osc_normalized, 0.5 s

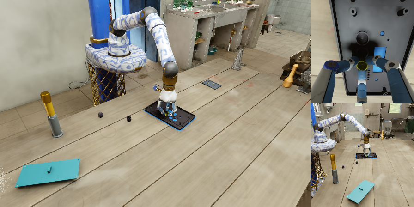R 635 -84 25, 0 0 -100, 39 92 0, 19, tips 0 -17 147, 15 8 146, -17 8 146. Base. Camera 1226 -725 679, -60 56 -57, 66 75 4

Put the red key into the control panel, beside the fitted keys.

[-0.002, 0.013, 0.014, 0.000, 0.000, 0.000, 0.94, 0.000, 0.000, 0.000, 0.000, 0.000, 0.000, 0.000, 0.000, 0.000, 0.000, 0.000, 0.000]
